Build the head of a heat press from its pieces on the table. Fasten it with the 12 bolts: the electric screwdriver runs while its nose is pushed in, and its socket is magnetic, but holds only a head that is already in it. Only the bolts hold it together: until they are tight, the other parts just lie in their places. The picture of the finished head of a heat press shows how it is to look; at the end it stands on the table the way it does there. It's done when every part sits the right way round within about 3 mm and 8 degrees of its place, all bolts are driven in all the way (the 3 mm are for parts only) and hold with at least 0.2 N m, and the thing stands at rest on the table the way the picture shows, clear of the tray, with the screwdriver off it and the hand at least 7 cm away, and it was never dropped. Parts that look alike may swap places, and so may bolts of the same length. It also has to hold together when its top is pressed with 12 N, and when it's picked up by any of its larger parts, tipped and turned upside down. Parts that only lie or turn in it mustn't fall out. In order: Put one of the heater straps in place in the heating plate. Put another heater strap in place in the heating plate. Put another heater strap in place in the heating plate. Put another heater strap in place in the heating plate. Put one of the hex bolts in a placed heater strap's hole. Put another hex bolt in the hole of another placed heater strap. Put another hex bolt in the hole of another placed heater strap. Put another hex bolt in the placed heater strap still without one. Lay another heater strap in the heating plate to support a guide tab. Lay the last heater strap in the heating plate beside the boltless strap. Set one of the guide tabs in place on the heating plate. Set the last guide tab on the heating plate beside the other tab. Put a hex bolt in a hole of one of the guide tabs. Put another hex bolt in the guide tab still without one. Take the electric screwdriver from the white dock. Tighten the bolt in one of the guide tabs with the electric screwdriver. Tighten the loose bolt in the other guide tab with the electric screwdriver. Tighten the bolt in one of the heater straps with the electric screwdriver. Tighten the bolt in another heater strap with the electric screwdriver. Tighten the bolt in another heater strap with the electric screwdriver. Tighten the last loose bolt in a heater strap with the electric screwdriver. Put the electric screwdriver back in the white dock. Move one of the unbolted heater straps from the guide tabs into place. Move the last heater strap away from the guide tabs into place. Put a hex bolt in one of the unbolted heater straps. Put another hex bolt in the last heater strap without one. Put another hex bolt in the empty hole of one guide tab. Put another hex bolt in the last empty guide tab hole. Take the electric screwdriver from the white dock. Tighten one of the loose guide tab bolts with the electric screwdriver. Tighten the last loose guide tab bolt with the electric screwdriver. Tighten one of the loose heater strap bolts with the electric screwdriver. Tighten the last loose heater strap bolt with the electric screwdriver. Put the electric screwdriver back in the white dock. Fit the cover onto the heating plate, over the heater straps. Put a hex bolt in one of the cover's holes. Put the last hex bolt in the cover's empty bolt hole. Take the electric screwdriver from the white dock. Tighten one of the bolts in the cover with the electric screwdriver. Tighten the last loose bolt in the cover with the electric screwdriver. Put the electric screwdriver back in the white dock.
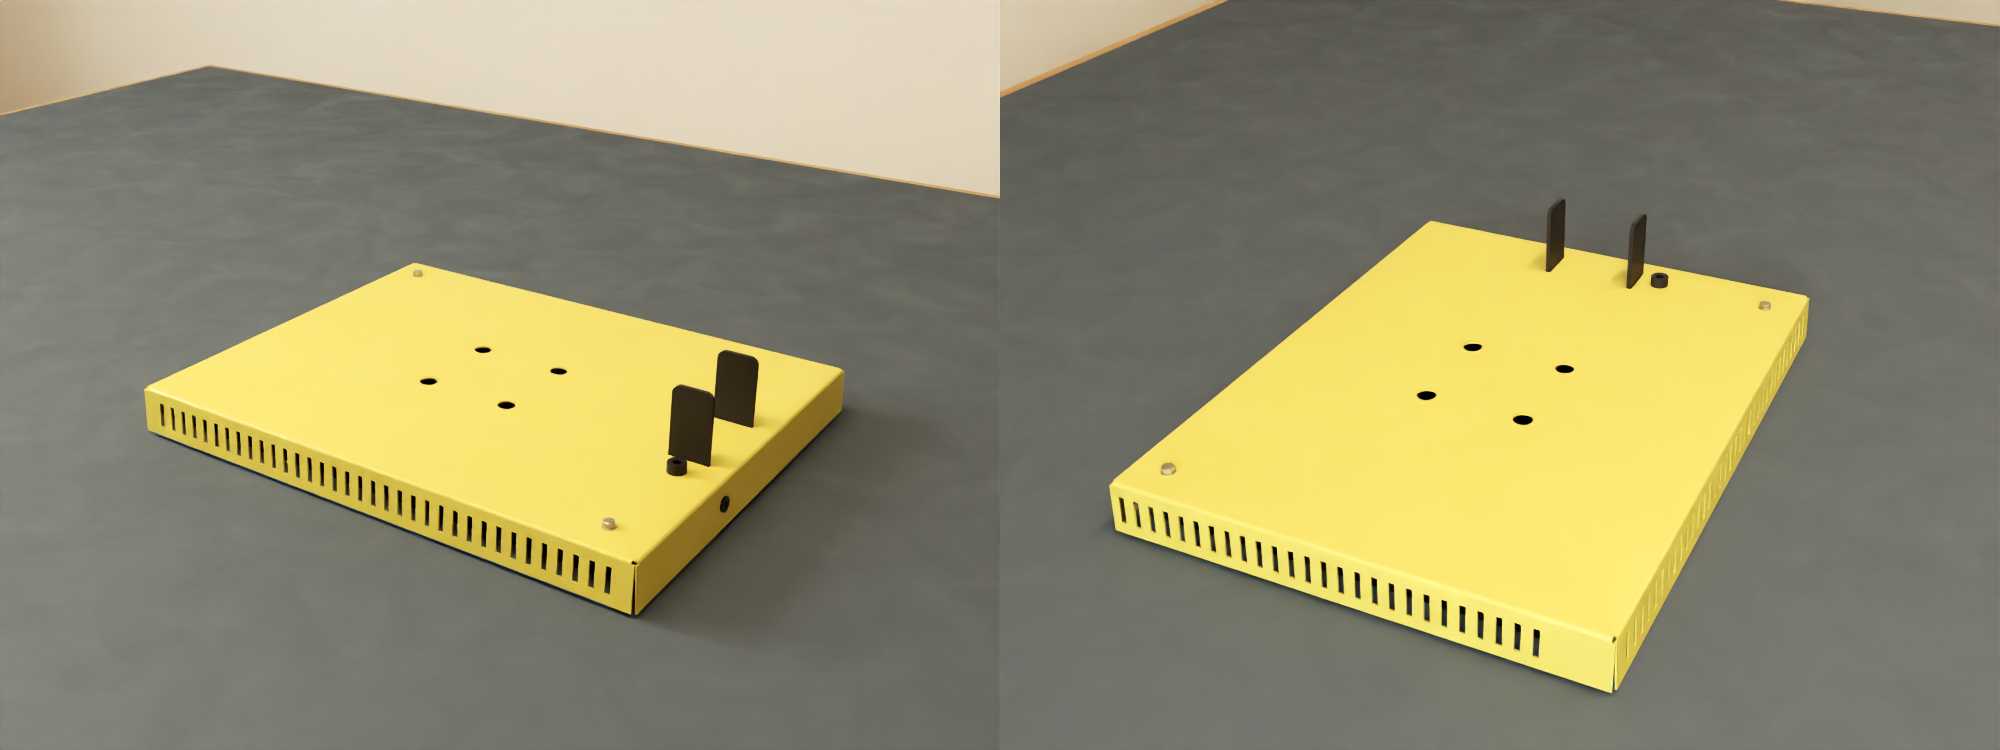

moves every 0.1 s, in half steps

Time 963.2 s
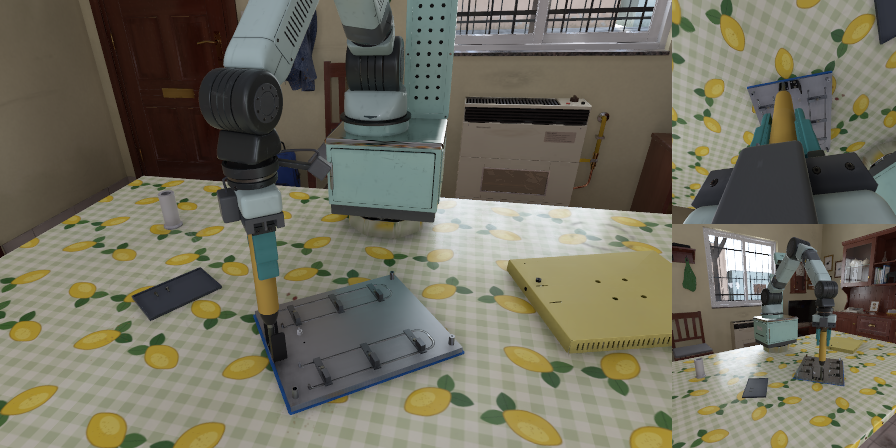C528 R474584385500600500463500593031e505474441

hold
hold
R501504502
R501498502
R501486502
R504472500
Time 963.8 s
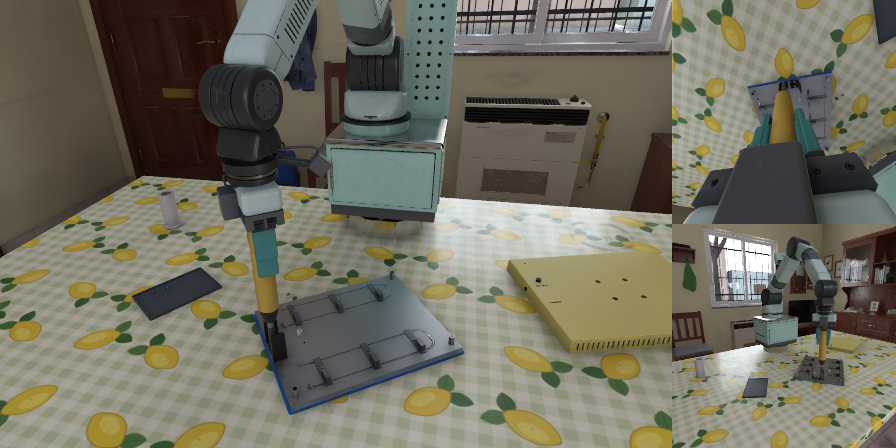C528 R474583385500600500463500593031e505474441

R514448496
R529430487
R549424478
R565440469
R571466462
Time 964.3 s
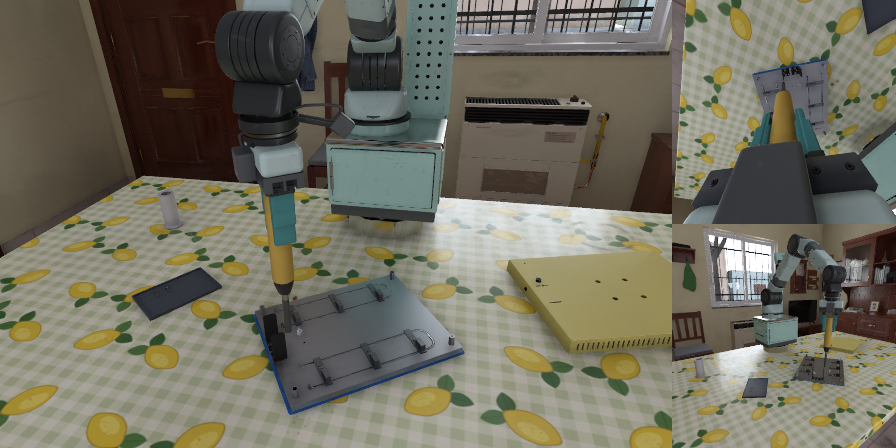C528 R484568381500600502463498593031e512468445

R557494475
R546514480
R526524489
R511522495
R504514498
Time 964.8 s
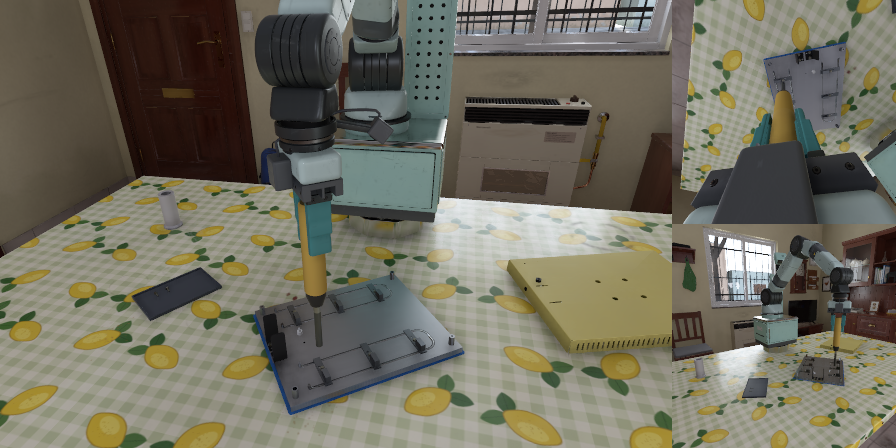C528 R493570377500600500463500593031e516470443

R502508499
hold
hold
hold
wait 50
R500506500
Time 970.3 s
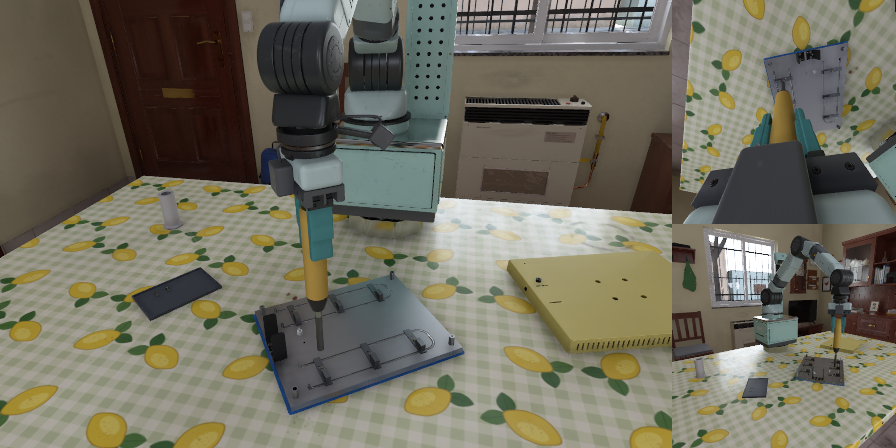C528 R493572377500600500463500593031e516470442

R501516502
R501528502
R500532500
R500530500
R500524500
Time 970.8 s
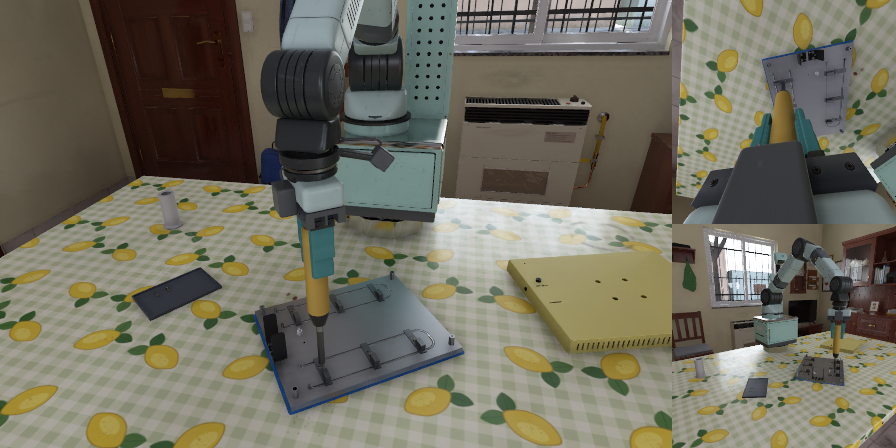C528 R493580377500600500463500593031e515473440

R500516500
R498510501
R498506501
R500504500
R500506500
